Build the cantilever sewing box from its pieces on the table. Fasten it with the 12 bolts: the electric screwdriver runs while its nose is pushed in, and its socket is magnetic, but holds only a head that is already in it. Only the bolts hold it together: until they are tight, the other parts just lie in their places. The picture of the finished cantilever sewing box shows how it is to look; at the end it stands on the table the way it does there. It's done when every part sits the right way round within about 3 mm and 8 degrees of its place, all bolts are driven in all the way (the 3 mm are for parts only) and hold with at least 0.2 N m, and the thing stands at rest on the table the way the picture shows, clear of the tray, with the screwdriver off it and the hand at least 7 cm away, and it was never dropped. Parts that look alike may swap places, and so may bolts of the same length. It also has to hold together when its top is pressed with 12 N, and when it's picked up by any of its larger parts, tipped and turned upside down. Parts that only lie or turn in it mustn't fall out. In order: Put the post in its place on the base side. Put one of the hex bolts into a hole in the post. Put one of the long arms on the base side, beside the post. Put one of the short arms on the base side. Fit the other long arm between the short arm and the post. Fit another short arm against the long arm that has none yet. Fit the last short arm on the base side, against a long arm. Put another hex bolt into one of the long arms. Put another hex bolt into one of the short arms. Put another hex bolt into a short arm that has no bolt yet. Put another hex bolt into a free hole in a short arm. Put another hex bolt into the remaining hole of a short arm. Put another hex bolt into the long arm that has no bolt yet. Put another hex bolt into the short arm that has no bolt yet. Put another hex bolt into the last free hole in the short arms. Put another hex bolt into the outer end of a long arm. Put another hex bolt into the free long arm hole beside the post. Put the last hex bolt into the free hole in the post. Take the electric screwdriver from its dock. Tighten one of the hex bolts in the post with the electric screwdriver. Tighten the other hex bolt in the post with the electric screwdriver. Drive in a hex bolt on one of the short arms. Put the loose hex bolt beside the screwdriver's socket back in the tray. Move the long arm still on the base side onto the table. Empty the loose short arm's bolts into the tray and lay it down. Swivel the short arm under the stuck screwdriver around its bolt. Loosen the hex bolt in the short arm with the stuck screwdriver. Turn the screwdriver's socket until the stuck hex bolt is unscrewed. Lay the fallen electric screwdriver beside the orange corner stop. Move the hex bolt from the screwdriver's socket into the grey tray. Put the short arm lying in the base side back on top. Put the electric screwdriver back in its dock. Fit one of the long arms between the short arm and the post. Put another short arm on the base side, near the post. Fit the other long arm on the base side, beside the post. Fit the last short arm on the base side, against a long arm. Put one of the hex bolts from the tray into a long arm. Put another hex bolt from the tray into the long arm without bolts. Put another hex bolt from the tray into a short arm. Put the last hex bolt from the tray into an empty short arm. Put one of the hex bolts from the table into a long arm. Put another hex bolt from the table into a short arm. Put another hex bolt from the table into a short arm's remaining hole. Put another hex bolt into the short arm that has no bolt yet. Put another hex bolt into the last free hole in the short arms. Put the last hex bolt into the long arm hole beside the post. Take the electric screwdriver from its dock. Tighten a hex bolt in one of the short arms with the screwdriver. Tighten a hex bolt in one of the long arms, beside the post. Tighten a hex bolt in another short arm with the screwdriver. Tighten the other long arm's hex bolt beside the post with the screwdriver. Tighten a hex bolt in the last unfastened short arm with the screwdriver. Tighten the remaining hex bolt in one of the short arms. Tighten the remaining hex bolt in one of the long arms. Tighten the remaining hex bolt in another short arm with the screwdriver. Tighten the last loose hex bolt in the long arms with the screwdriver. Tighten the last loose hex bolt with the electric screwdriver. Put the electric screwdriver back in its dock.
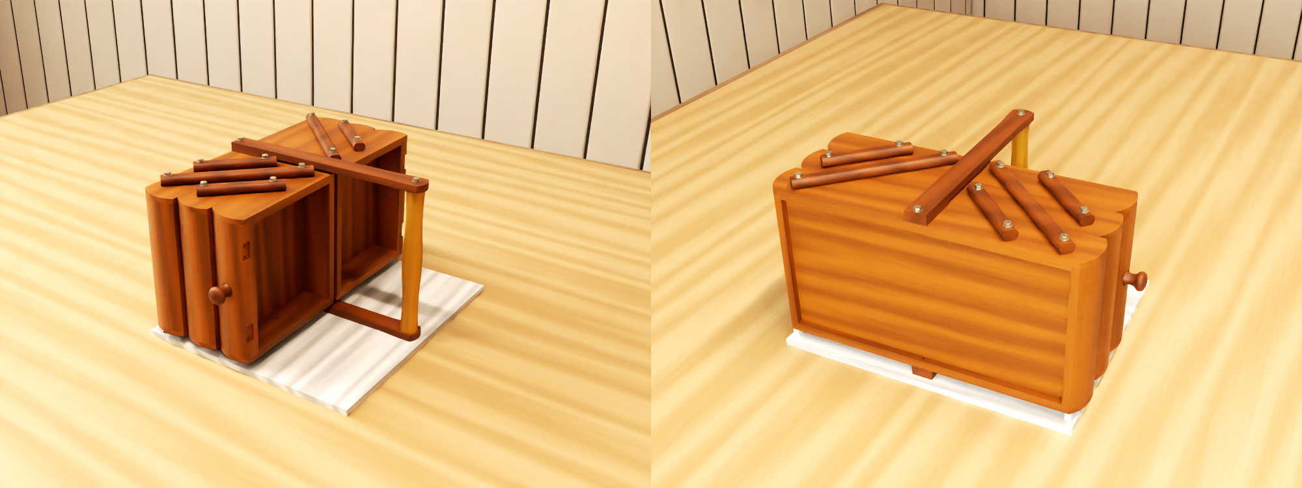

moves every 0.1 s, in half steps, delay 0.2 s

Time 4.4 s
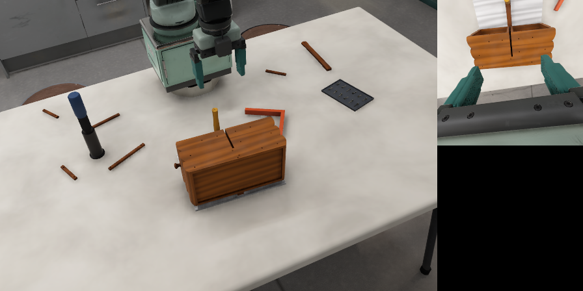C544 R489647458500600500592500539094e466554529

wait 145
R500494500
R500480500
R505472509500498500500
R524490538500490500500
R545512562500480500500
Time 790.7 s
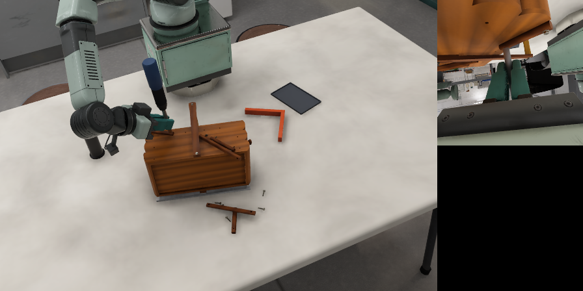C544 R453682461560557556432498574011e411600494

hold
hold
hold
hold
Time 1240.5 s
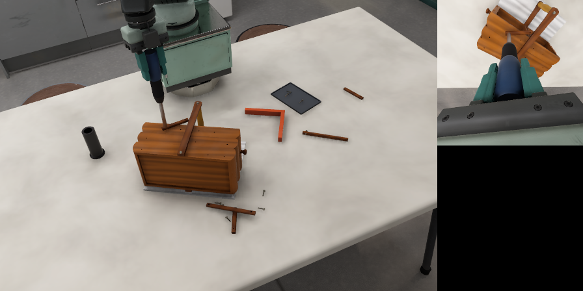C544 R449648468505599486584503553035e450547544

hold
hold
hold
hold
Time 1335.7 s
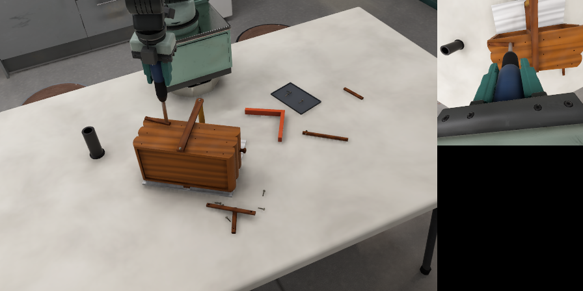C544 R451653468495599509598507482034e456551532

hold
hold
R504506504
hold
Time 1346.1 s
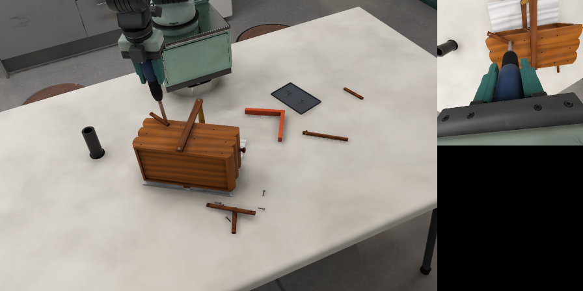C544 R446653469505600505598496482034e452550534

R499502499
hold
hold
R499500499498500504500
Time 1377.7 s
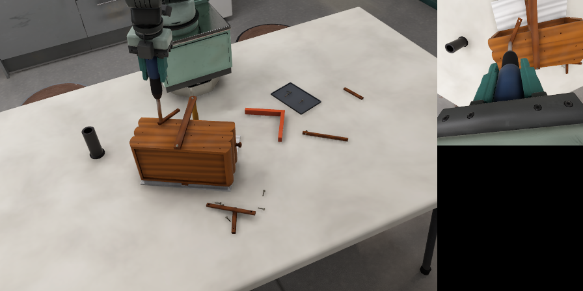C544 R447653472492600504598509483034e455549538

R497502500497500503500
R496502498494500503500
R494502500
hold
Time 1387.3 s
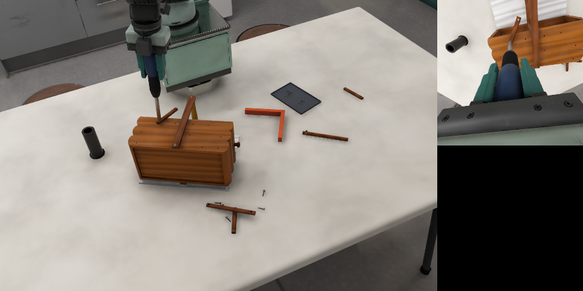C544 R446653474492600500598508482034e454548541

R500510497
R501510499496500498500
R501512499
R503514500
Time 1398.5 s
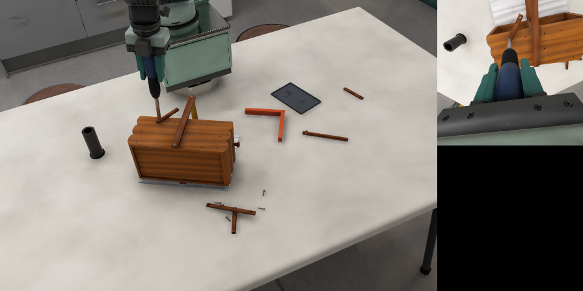C544 R446654473492600497598507482034e454548541

R501518507496498498500
R500518506496500498500
hold
hold
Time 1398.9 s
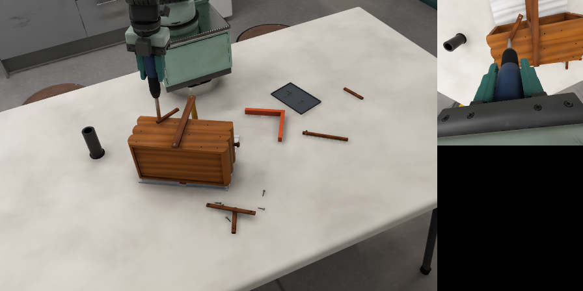C544 R445654474493600497598507482034e453548542

R501518507
R501518507494498500500
hold
R501518507494500497500
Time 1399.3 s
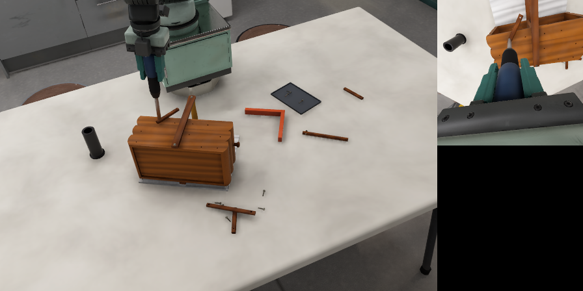C544 R445654474493600497598507482034e453548542

hold
hold
hold
hold
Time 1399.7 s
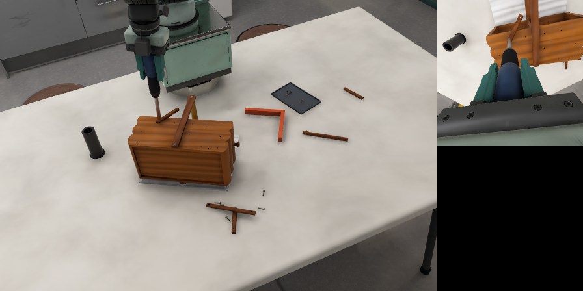C544 R445654474493600496598506482034e453547542

hold
hold
hold
hold
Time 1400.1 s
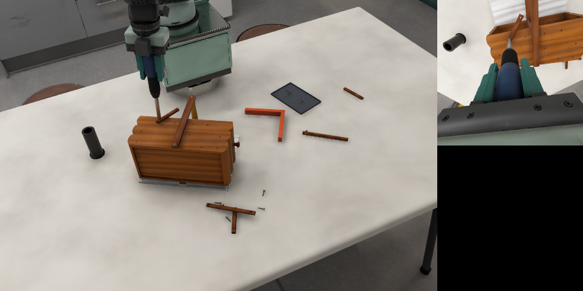C544 R445654474493600496598506482034e453547542

hold
hold
hold
hold
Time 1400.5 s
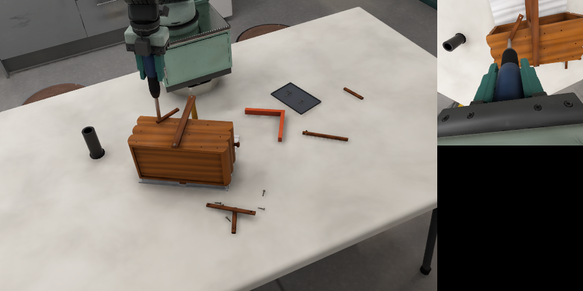C544 R445654474493600496598506482034e453547542

hold
hold
hold
hold
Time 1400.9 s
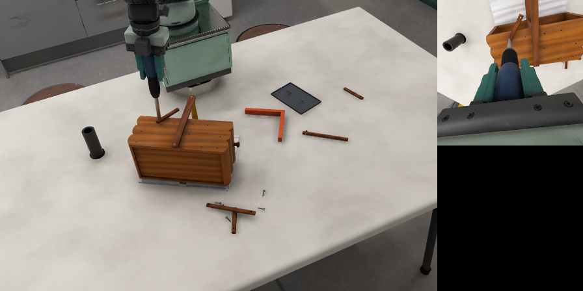C544 R445654474493600496598506482034e453547542

hold
hold
hold
hold
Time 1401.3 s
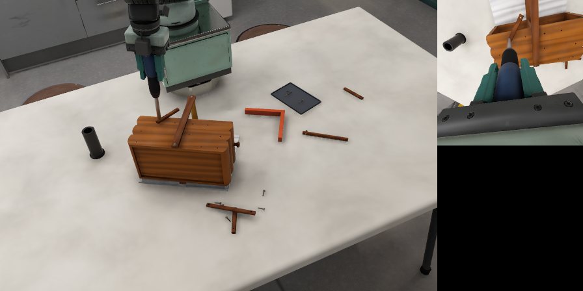C544 R445654474493600496598506482034e453547542

hold
hold
hold
hold
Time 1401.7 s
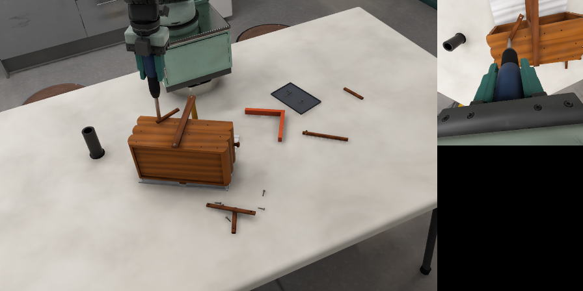C544 R445654474493600496598506482034e453547542

hold
hold
hold
hold
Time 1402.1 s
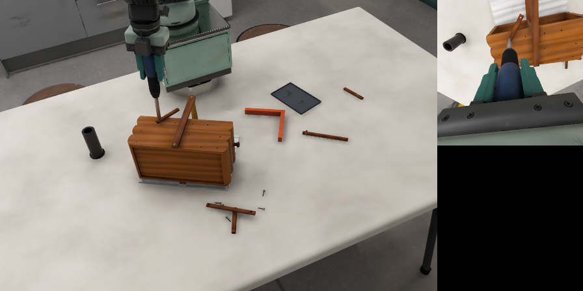C544 R445654474492600496598507482034e453547542

hold
hold
hold
hold
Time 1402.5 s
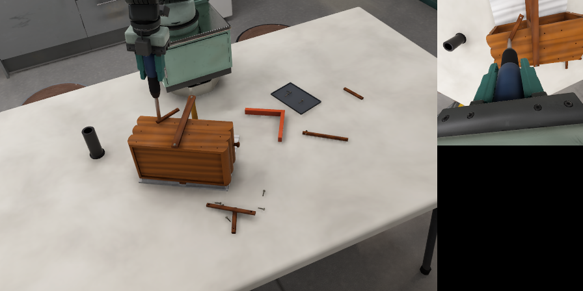C544 R445654474492600496598507482034e453547542

R503518506494500497500
hold
hold
hold
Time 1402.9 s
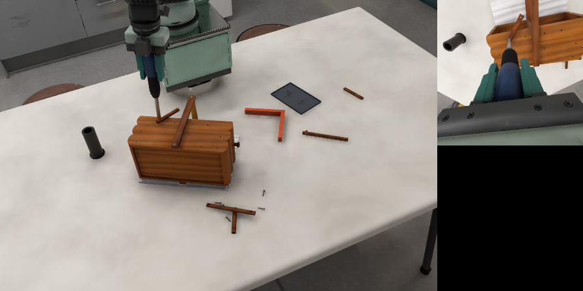C544 R445654474492600496598507482034e453547542

hold
R503518506
hold
hold
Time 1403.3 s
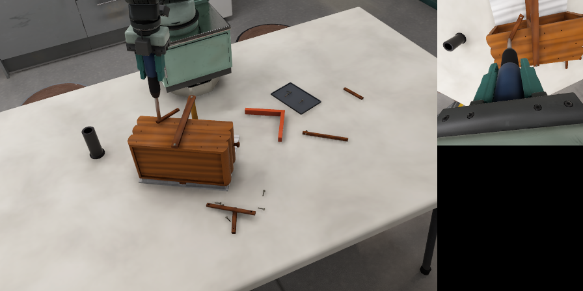C544 R445654474492600496598507482034e453547542

hold
hold
hold
hold
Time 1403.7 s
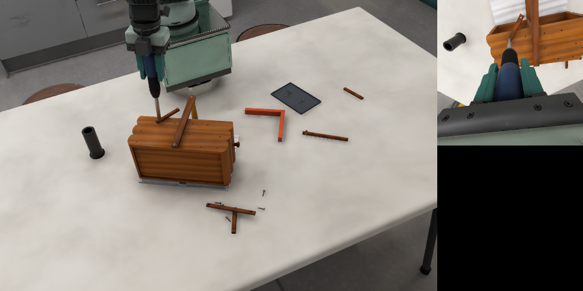C544 R445654474492600495598507482034e453547543

R503520506
R503518506
hold
hold
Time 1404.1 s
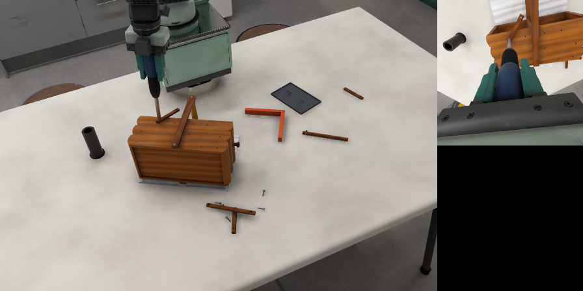C544 R445654474492600495598507482034e453547543

hold
hold
hold
hold
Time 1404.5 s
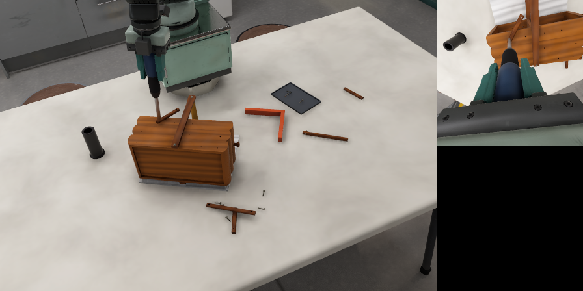C544 R445654474492600495598507482034e453547543

hold
hold
hold
hold
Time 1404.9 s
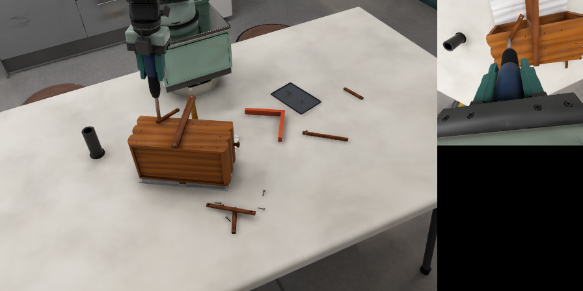C544 R445654474492600495598507482034e453547543

hold
hold
hold
hold
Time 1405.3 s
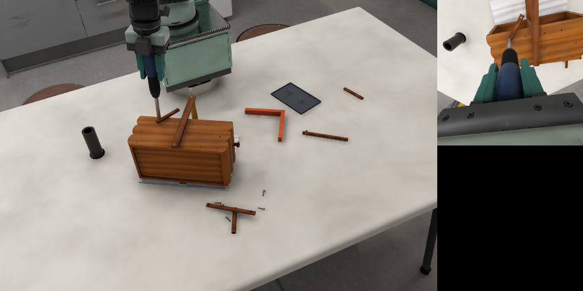C544 R445654474492600495598507482034e453547543

hold
hold
hold
hold
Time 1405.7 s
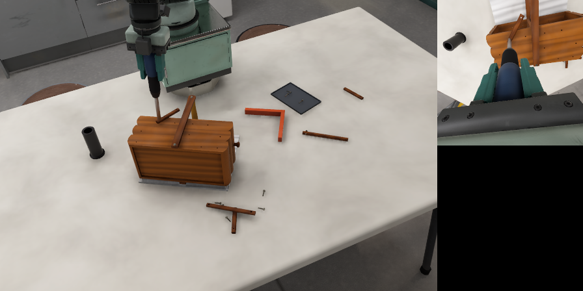C544 R445654474492600495598507482034e453547543

hold
hold
hold
hold
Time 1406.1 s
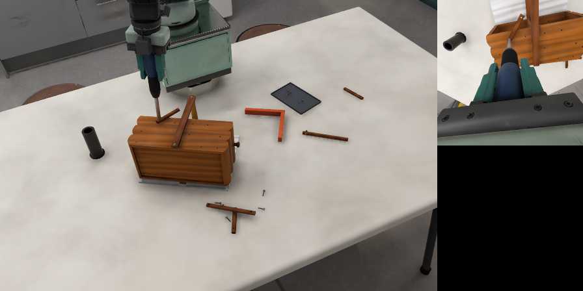C544 R445654474492600495598507482034e453547543

hold
hold
hold
R501518504
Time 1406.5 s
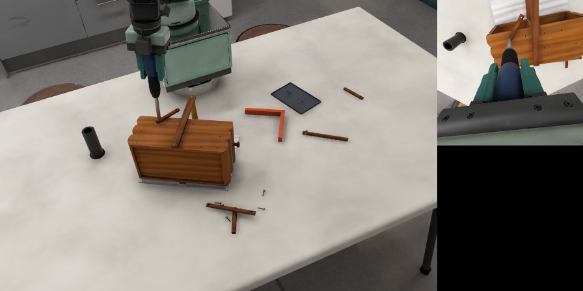C544 R445654474492600494598507482034e453547543

hold
hold
hold
R501518504
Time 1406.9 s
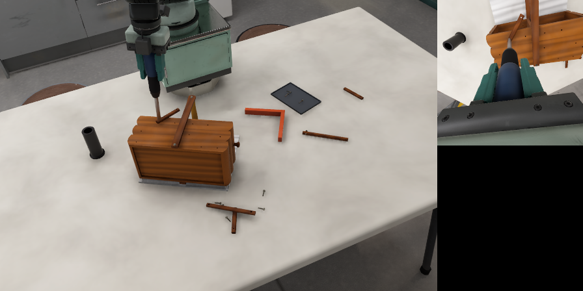C544 R445654474492600494598507482034e453547543

hold
R501518504497500494500
hold
hold
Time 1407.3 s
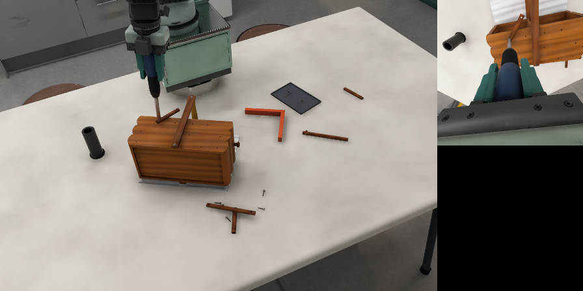C544 R445654474492600494598507482034e453547543

R501518504
hold
hold
R503518506
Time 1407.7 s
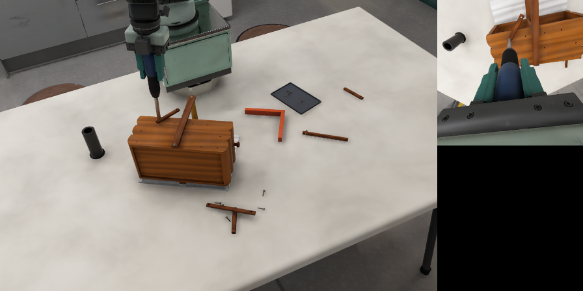C544 R445654474493600494598506482034e453547543

hold
hold
R501518504497500494500
hold
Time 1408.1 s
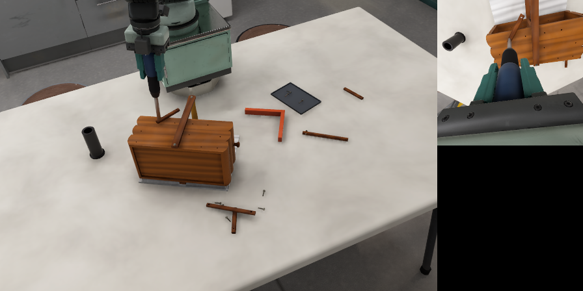C544 R445654474493600494598506482034e453547544

hold
R503518506
hold
hold
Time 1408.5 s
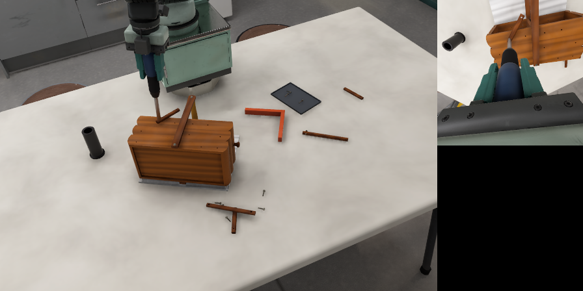C544 R445654474493600494598506482034e453547544

hold
hold
R503518506497500494500
hold
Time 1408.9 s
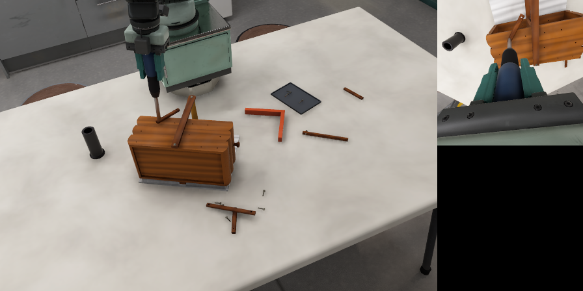C544 R445654474493600493598506482034e453547544

hold
hold
hold
hold
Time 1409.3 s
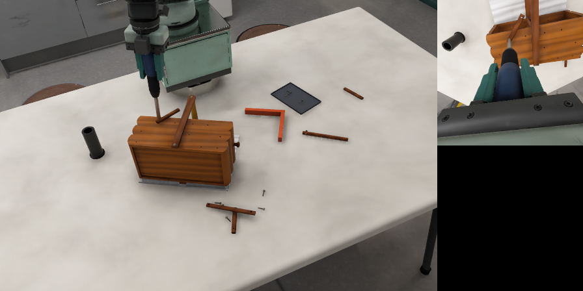C544 R445654474493600493598506482034e453547544

hold
hold
R500518506497498491500
hold
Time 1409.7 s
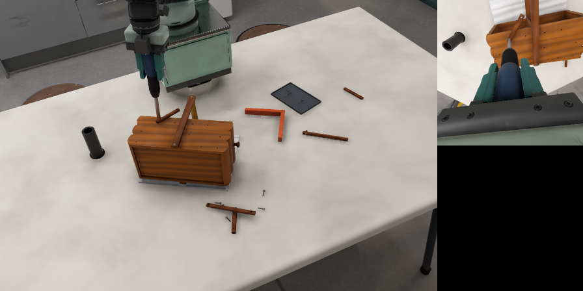C544 R445654474493600493598506482034e453547544

R503518506
hold
hold
hold
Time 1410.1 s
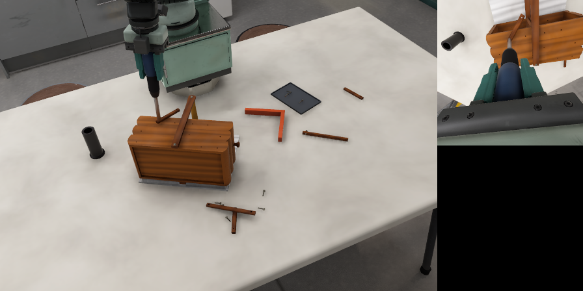C544 R445654475494600493598505483034e453547544

hold
hold
hold
hold
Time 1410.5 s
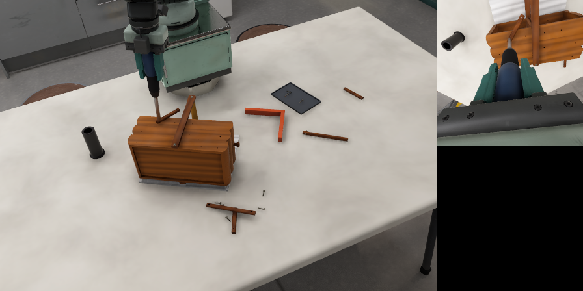C544 R445654475494600493598505482034e453547544

R503518506
hold
R503518506497500491500
hold
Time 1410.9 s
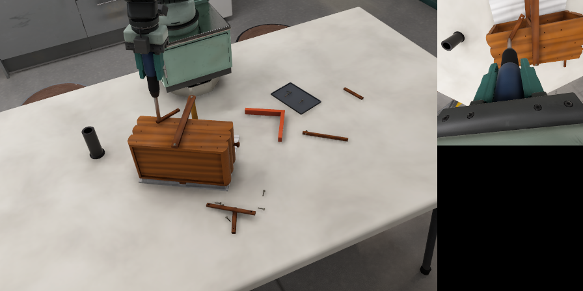C544 R445654475494600493598505483034e453547544

hold
hold
hold
hold
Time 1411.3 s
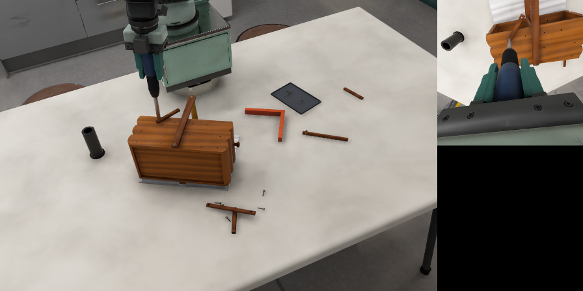C544 R445654475494600492598504483034e453547545

hold
hold
hold
hold
